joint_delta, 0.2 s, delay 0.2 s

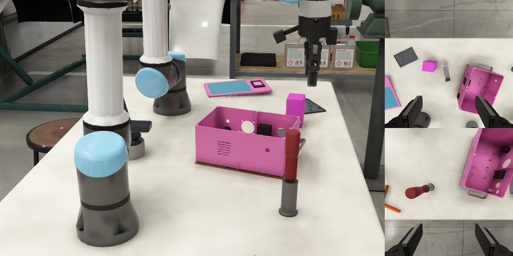R joints 12 3 90 93 90 12, 532 -179 326, 0 0 -100, 0 100 0, 85. L joints 11 2 81 83 90 11, 526 194 398, 0 0 -100, 0 -100 0, 85. Camera 427 -1422 690, -14 91 -38, 99 15 -2

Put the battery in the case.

L491493527521500486500
